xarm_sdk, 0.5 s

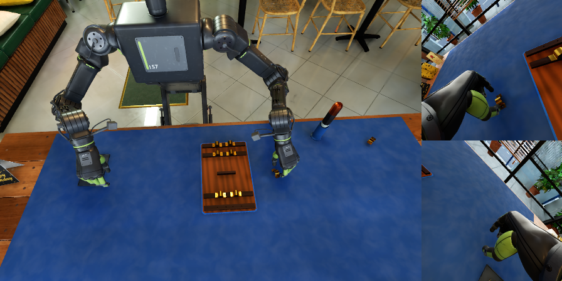R 463 -219 133, 0 0 -100, 98 18 0, 23, tips 16 20 124, 15 74 126, 7 43 74, -10 40 66, -21 39 59. L 428 420 47, 1 -1 -100, -94 -35 0, 21, tips 15 -22 124, 15 -72 125, 6 -43 74, -10 -40 66, -21 -39 60. Base. Camera 769 155 824, -53 0 -85, 4 100 -2
right.set_servo_cartesian([463.4, -219.1, 132.5, -179.9, -0.2, 100.1])
right.set_gripper_position(205)
right.move_thumb(15.5, 20.3, 124.4)
right.move_index(15.3, 73.5, 125.6)
right.move_middle(6.6, 43.3, 74.5)
right.move_ring(-9.6, 40.4, 66.3)
right.move_little(-21.3, 39.4, 59.4)
left.set_servo_cartesian([427.8, 420.3, 47.5, -179.9, -0.6, -69.8])
left.set_gripper_position(183)
left.move_thumb(14.9, -21.6, 124.0)
left.move_index(15.3, -71.7, 125.4)
left.move_middle(6.1, -42.9, 73.7)
left.move_ring(-9.6, -40.0, 66.1)
left.move_little(-21.2, -39.3, 59.6)
base.move(0.0, 0.0, 0.0)

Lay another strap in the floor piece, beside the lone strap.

right.set_servo_cartesian([463.3, -219.1, 132.6, -179.9, -0.2, 100.1])
right.set_gripper_position(203)
right.move_thumb(15.6, 20.4, 124.4)
right.move_middle(6.6, 43.3, 74.6)
right.move_ring(-9.6, 40.4, 66.4)
right.move_little(-20.8, 39.4, 58.5)
left.set_servo_cartesian([426.8, 421.9, 24.0, -180.2, -0.2, -70.3])
left.set_gripper_position(181)
left.move_thumb(15.0, -21.5, 124.0)
left.move_index(15.2, -71.5, 125.4)
left.move_middle(5.8, -43.1, 73.1)
left.move_ring(-9.7, -40.0, 66.2)
left.move_little(-21.0, -39.3, 59.7)
base.move(-0.1, 0.0, 0.0)
